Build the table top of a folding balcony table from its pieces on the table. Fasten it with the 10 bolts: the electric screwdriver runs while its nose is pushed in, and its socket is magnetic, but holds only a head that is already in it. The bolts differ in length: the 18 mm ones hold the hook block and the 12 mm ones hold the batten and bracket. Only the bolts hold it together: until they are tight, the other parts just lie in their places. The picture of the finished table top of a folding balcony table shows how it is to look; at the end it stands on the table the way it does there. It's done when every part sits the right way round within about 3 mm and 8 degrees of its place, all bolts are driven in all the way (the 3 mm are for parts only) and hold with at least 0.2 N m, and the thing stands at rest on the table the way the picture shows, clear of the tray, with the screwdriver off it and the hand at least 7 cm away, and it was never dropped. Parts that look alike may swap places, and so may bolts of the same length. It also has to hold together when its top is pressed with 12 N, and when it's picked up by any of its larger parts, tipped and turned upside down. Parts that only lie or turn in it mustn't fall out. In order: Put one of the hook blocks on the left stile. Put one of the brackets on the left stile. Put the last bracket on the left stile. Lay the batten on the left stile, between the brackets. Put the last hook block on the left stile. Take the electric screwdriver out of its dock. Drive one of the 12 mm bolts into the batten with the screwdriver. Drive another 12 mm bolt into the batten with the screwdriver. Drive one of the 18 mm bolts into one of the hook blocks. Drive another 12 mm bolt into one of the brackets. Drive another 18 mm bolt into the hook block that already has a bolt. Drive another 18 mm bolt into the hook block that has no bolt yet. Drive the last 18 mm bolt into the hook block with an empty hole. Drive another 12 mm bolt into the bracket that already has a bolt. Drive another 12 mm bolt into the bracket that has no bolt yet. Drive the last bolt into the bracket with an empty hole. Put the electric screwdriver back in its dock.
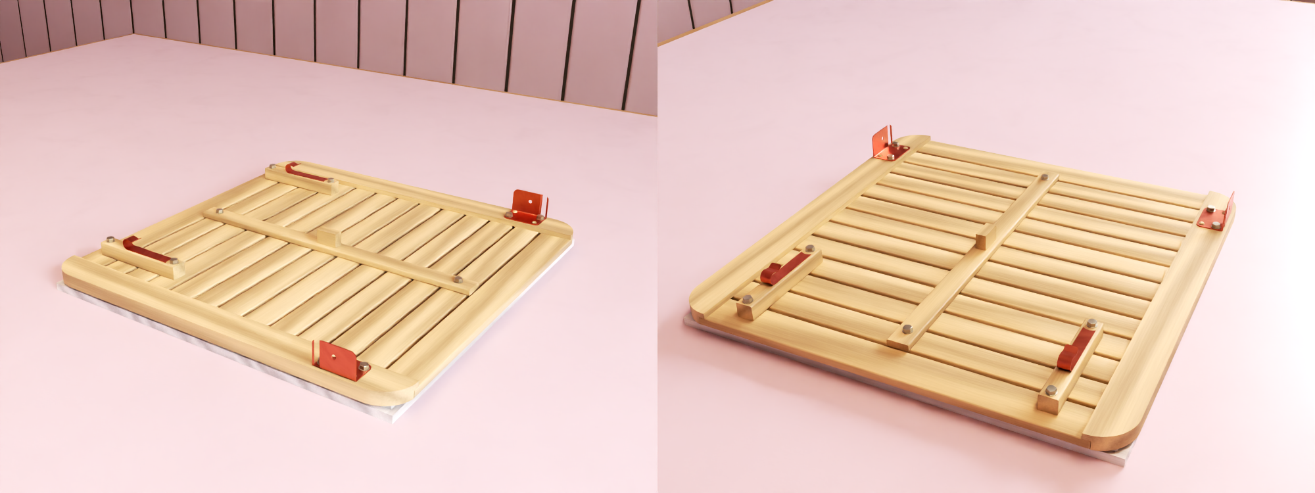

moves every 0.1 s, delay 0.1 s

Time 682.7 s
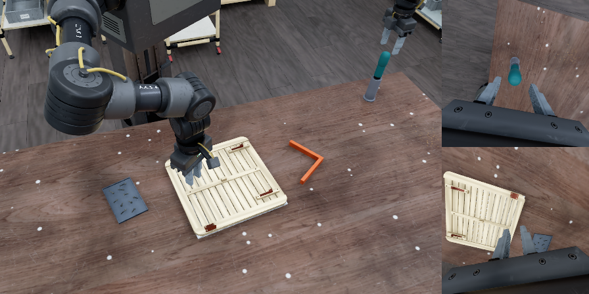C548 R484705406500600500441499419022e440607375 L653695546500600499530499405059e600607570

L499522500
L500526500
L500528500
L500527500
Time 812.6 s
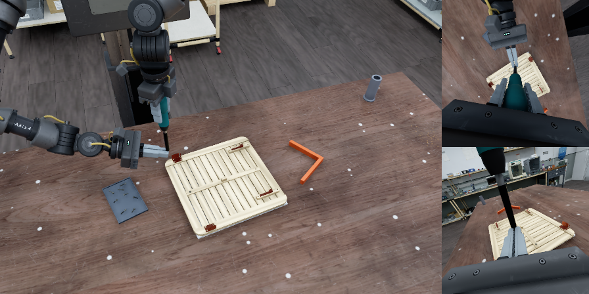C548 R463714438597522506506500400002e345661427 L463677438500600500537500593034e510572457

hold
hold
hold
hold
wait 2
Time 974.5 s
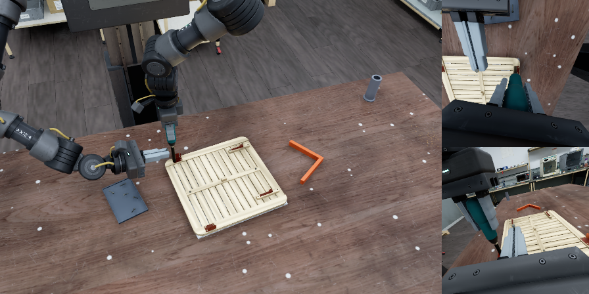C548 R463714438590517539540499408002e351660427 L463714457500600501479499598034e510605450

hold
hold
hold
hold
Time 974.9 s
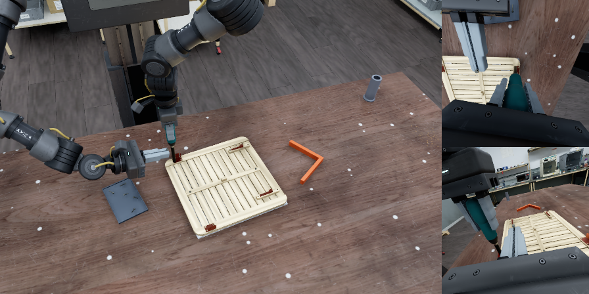C548 R463714438590517539540500408002e351660427 L463714457500600501479499598034e509605450

L500504500
hold
hold
hold
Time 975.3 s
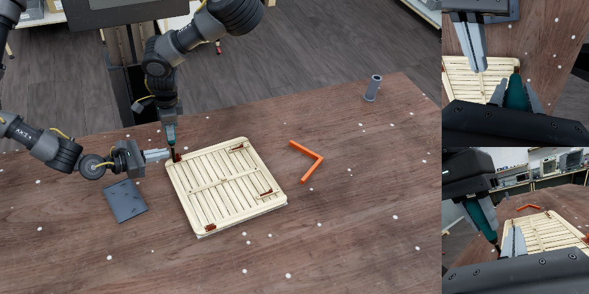C548 R463714438590517539540500408002e351660427 L463714457500600501479499598034e509605450

hold
hold
hold
hold
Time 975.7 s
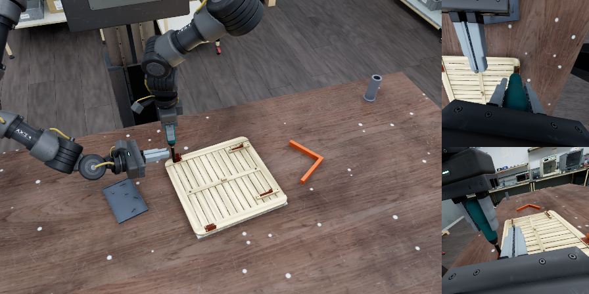C548 R463714438590517539540500408002e351660427 L463714457500600501479499598034e509605450

hold
hold
hold
hold
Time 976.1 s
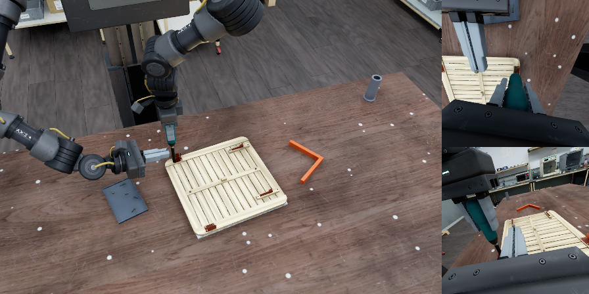C548 R463714438590517539540500408002e351660427 L463714457500600501478499598034e509605450

hold
hold
hold
hold
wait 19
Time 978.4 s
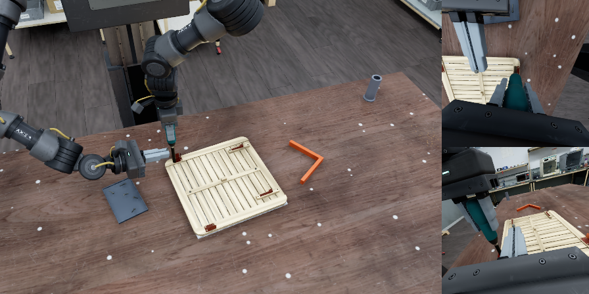C548 R463714438590517539540500408002e351660427 L463714457500600501479499598034e509605450

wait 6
L500502500500499500500
L500500501500496500500
L500497501500495500500
L500493501
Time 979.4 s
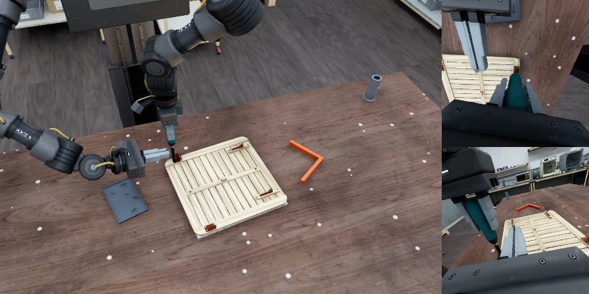C548 R463714438590517539540500408002e351660427 L463714457500600500476500597034e509605449

L500492501
hold
hold
hold
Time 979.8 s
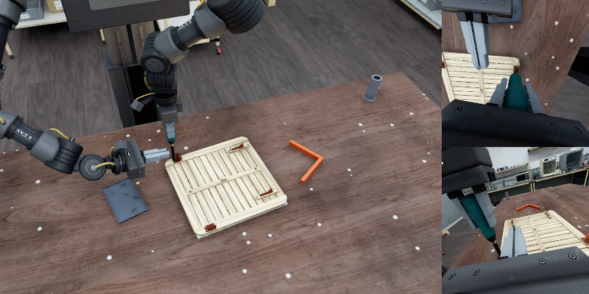C548 R463714438590517539540500408002e351660427 L463712457500600501474499597034e510603450

hold
hold
hold
hold
hold
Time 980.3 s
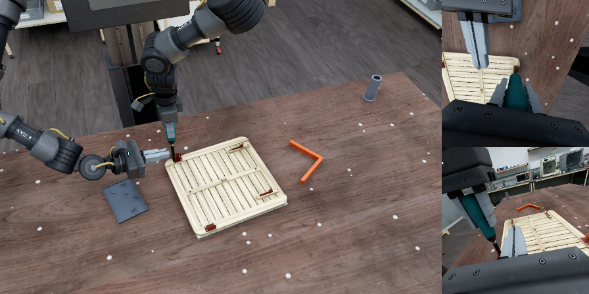C548 R463714438590517539540500408002e351660427 L463712457500600501474499597034e510603450

hold
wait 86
L500497500
L500492500
L500484500
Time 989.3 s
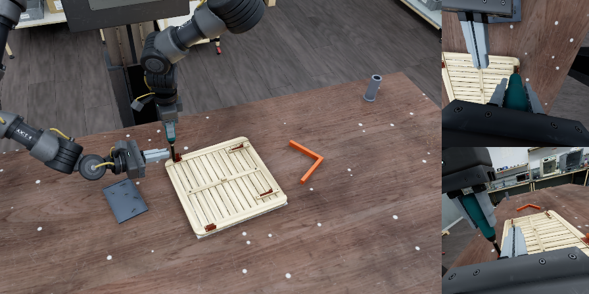C548 R463714438590517539540500408002e351660427 L463711457500600501474499597034e510603450

L500474499499499500500
L500465497500496500500
L500457495500490500500
L499452492500483500500e506459507
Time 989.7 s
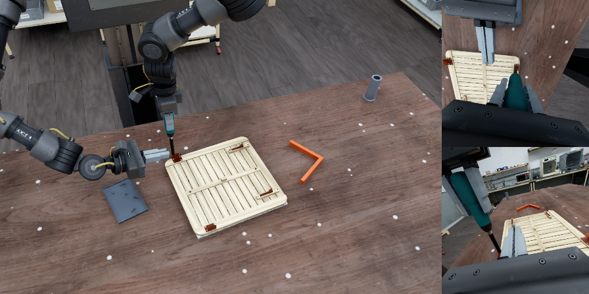C548 R463714438590517539540500408002e351660427 L463701456500600500471500596034e511596450

L499450488500476500500
L499453484500470500500
L500458482500467500500
L500463481500466500500
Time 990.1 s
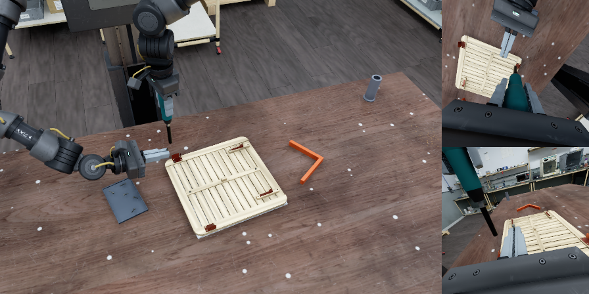C548 R463714438590517539540500408002e351659427 L463681450500600500436499577034e514578454

L501469482500467500500
L500473482500466500500e502483506
L500477483500467500500
L499481484500468500500
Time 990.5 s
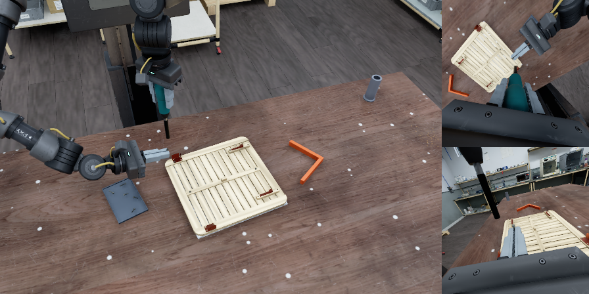C548 R463714438590517539540500408002e351659427 L463671444500600501412499547034e516573456

L499488486500472500500
L500496489500477499500
L500505493500485499500
L500509497499492500500
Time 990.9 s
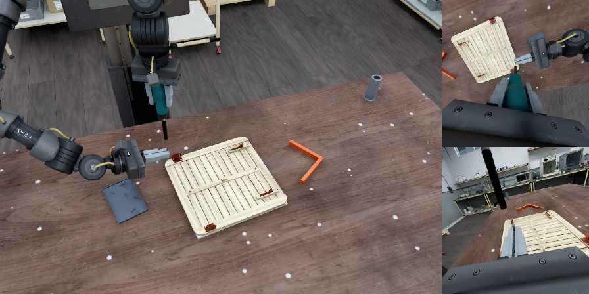C548 R463714438590517539540500408002e351659427 L463668439500600501401500513034e516571457

L501509498499497500500
L501507499
hold
L500501501
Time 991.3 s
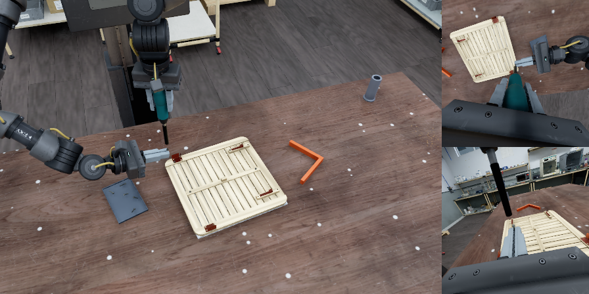C548 R463714438590517539540500408002e351659427 L463671438500600500400500509034e515574456

hold
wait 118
L500499500
L500503499
L499508498
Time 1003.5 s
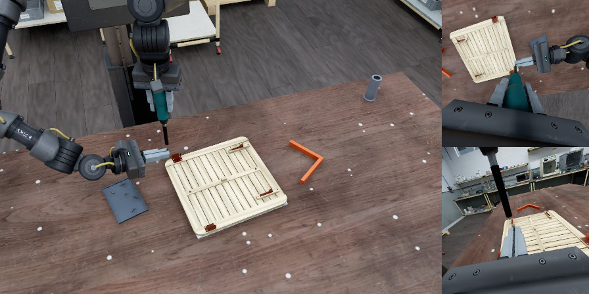C548 R463714438590517539540500408002e351659427 L463671438500600500400500509034e515575455

L499510498
L499509499
R500499500 L500507500
L500504501
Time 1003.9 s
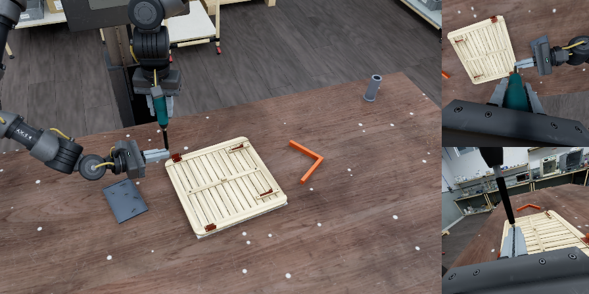C548 R463714438590517539540500408002e351659427 L463675437500600500400500509034e515577454

L500502500500506500500
L500501500500513500500
L500500500500524500500e496494501
L499500500500532500500
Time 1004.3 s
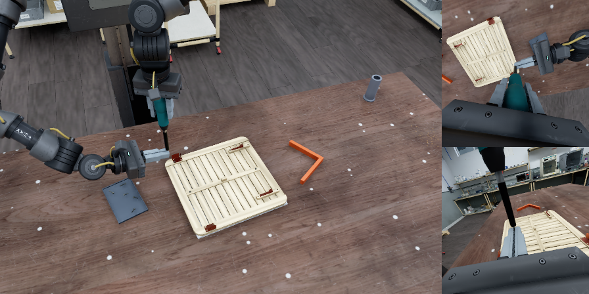C548 R463714438590517539540500408002e351659427 L463676437500600500402500519034e514578454

L499499500501540500500
L499499501501543500500
L500499501500545501500e495490503
L500499501500546501500
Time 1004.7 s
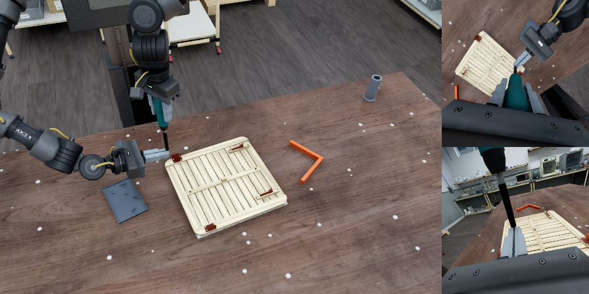C548 R463714438590517539540500408002e351659427 L463677437500600501425500566034e513576454

L500499501500546500500
L500499501500546500500
L500499501500545500500
L500499501501545500500
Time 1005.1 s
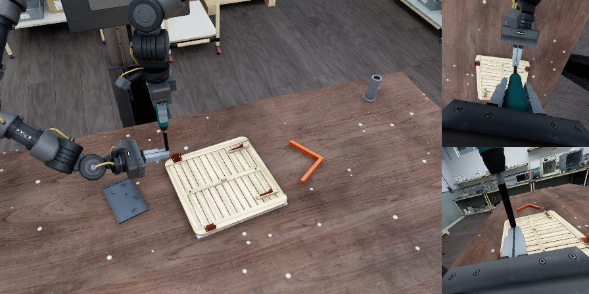C548 R463714438590517539540500408002e351659427 L463677438500600500477500597034e511572455

L500499501500545500500
L500499501500544500500e492490502
L500499501500543500500
L500499501500542500500
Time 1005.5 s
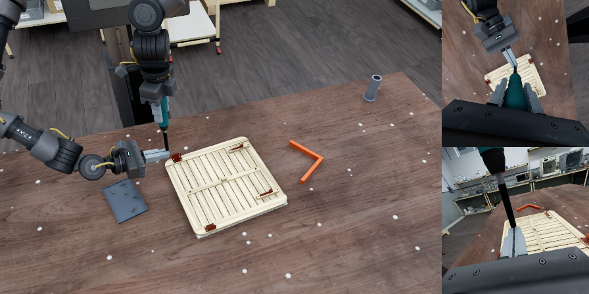C548 R463714438590517539540500408002e351659427 L463677438500600500535500594034e509570456

L500500501
L500500500500504499500
L500501500500491499500
L500500500500490500500
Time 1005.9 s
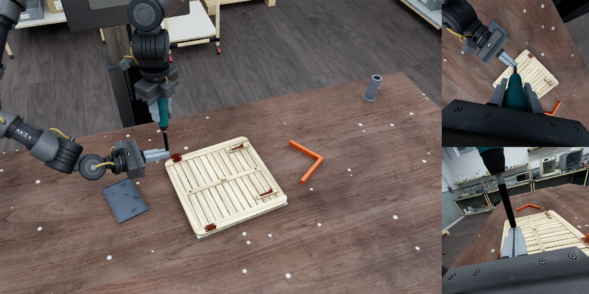C548 R463714438590517539540500408002e351659427 L463677438500600500557500582034e507568456

L500499500500493500500
R500499501500500499500 L500497500
hold
hold
